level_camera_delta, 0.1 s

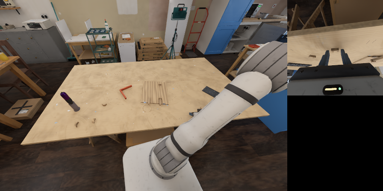R 392 654 398, -5 78 62, -100 0 -8, 37. Base. Head -14 48. Camera 675, 0 74 67, 100 0 0

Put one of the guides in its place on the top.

R500505500 B500500500
